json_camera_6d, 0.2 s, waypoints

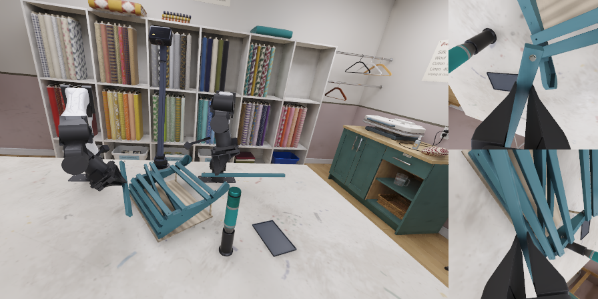R -371 118 736, 50 69 52, 78 -62 8, 10. L -29 82 744, 16 98 13, -4 -12 99, 18. Camera 556, 11 -92 -37
{"right": {"position": [-0.371, 0.118, 0.736], "rotation": [-0.375, -0.365, 0.852, 0.778, -0.624, 0.075], "gripper": 0.010}, "left": {"position": [-0.029, 0.082, 0.744], "rotation": [-0.986, 0.165, -0.018, -0.039, -0.124, 0.991], "gripper": 0.018}}

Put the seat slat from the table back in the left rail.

{"right": {"position": [-0.371, 0.118, 0.736], "rotation": [-0.375, -0.366, 0.852, 0.779, -0.623, 0.075], "gripper": 0.000}, "left": {"position": [-0.067, 0.070, 0.750], "rotation": [-0.988, 0.114, 0.106, 0.093, -0.115, 0.989], "gripper": 0.008}}
